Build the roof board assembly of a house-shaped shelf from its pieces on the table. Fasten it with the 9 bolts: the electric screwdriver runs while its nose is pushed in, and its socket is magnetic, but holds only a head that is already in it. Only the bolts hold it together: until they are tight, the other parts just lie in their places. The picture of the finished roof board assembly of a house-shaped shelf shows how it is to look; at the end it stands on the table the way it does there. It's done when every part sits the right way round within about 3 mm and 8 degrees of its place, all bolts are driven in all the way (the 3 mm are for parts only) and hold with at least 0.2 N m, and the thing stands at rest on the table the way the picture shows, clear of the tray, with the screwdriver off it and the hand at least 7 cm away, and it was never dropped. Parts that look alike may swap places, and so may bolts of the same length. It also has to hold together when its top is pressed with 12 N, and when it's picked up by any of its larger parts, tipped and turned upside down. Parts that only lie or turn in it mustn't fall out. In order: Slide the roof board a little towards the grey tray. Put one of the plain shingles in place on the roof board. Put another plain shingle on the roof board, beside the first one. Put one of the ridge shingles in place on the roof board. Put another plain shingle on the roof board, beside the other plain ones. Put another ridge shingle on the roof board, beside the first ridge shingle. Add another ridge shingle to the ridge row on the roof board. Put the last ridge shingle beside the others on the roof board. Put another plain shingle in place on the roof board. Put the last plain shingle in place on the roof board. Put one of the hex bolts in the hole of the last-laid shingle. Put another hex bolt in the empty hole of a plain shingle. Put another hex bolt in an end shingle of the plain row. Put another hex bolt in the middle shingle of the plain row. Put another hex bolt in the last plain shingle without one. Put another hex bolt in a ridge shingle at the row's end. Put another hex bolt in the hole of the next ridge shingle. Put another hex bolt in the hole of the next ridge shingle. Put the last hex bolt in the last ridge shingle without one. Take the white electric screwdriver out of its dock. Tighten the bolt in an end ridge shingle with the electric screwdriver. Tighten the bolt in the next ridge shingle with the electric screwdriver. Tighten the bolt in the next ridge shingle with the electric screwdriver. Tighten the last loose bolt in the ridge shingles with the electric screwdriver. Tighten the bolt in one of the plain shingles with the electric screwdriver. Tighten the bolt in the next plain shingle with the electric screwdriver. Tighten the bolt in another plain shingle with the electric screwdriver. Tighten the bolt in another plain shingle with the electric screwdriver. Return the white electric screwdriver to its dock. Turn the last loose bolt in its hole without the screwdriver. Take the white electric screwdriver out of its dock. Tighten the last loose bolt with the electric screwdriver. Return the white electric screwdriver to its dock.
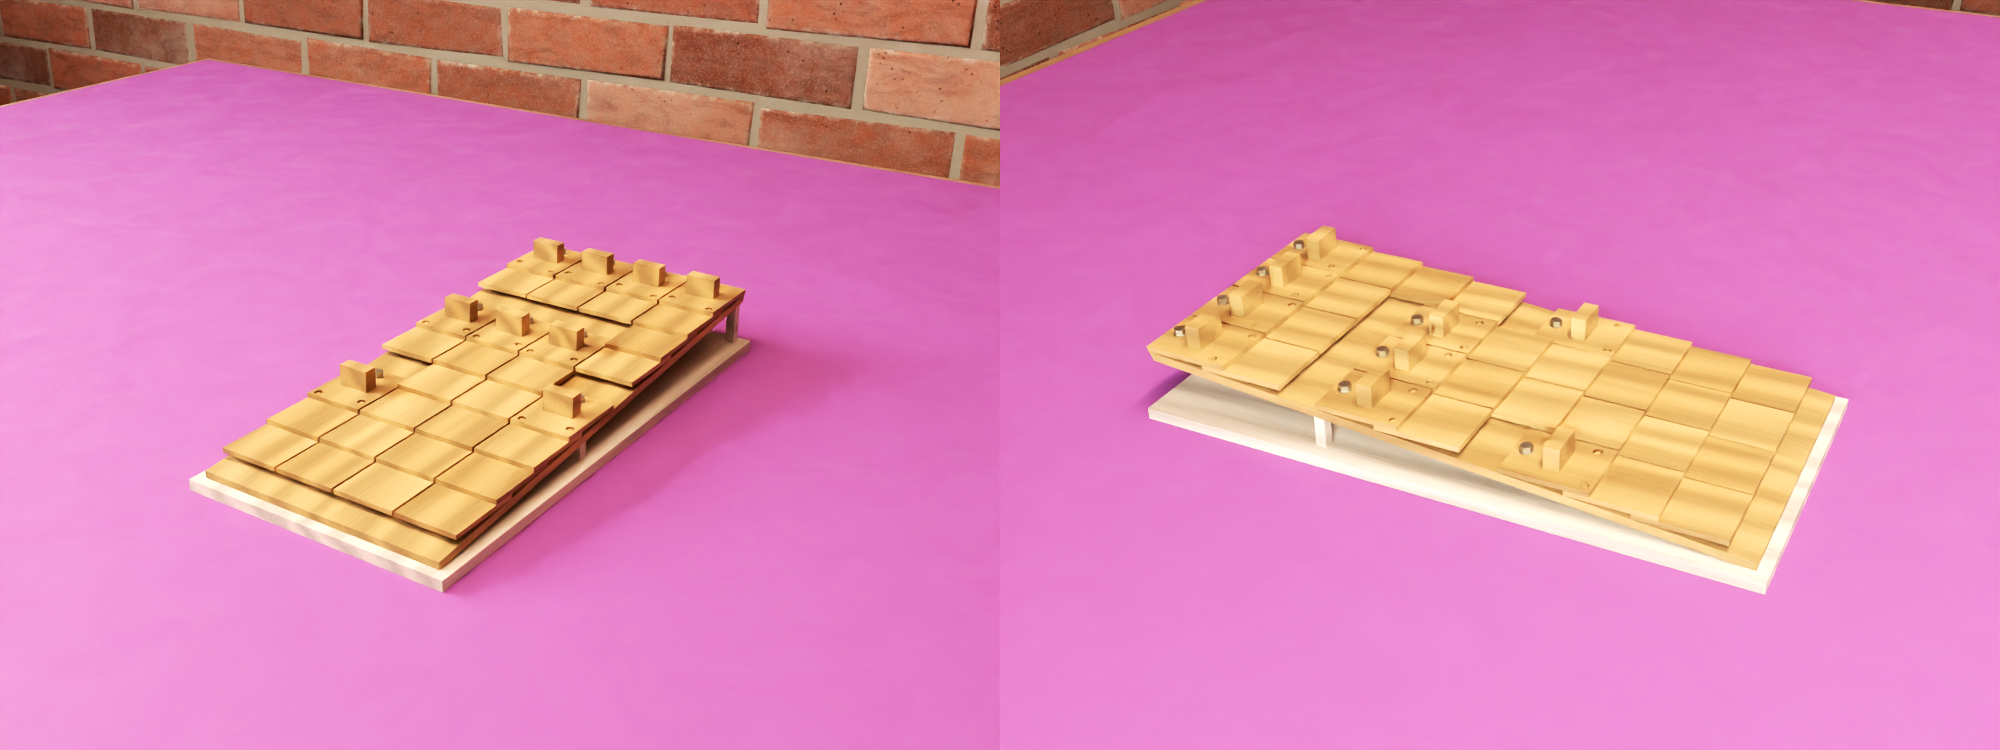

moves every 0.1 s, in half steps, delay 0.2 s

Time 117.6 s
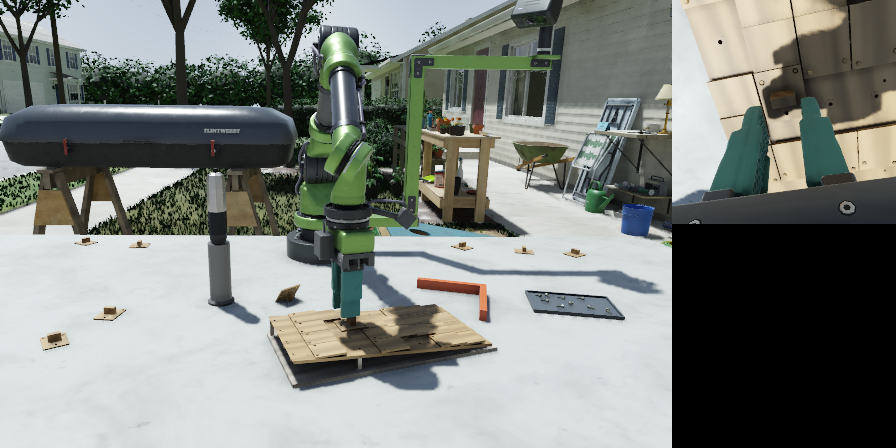C514 R504576428500600499535500406026e500477493

R400482486502472501500
R395488487502470501500e445508491
R391490488500470500500
R391492491500470500500
R396494495500468500500
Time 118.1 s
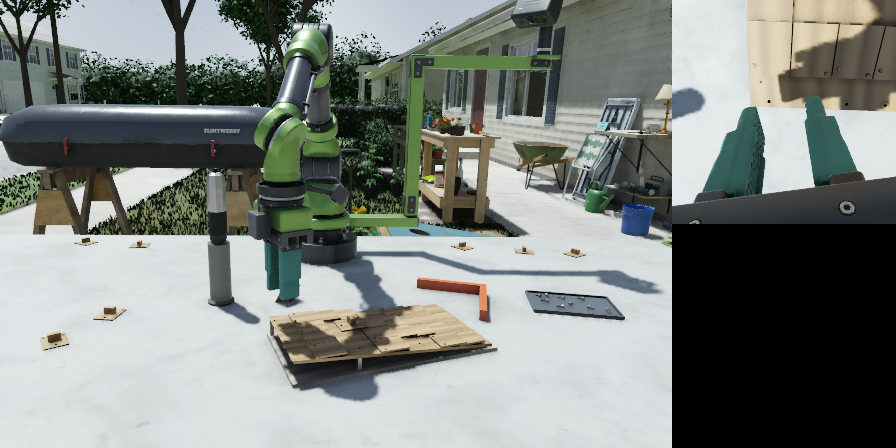C514 R479569425500600500557500418032e489475494

R396496501500468500500
R394498509500468500500
R397500519500466500500
R400504527500466500500
R401504536499468502500
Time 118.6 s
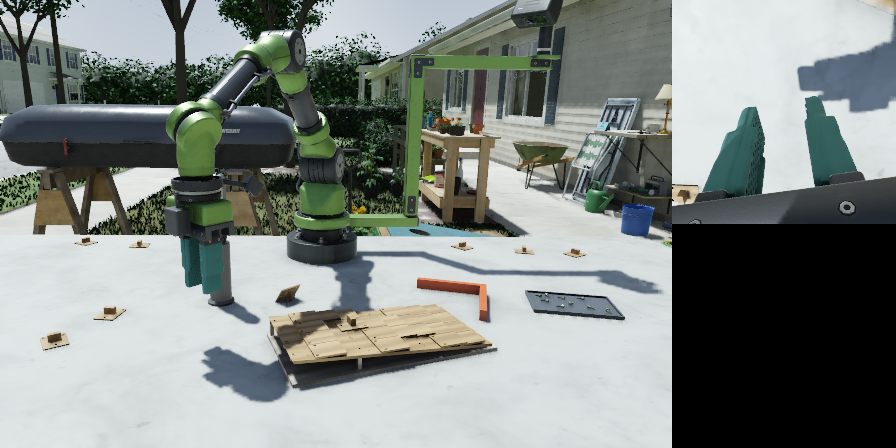C514 R450567426501600500579500438032e475479493

R402502544499468502500
R407506548502466501500
R410510550502466501500
R414512551500468500500
R416514550500470500500
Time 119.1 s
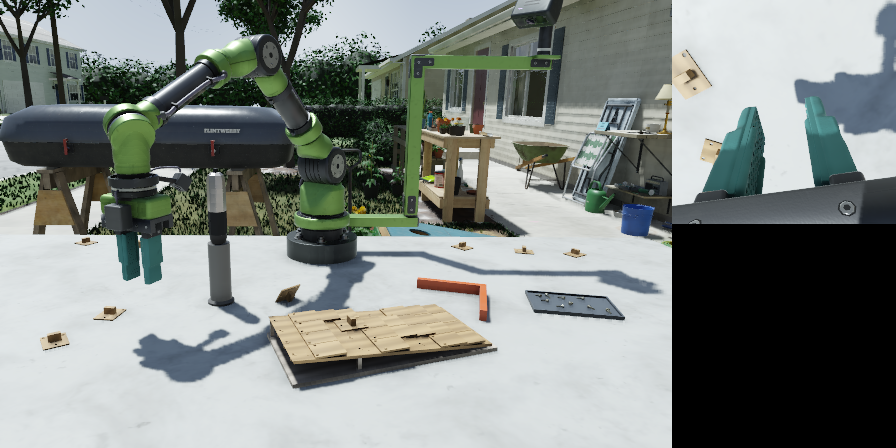C514 R424569437500600500594500466032e462480497

R429528543499474502500
R446544531499480502500
R469546516500488500500
R488538506
R499522502
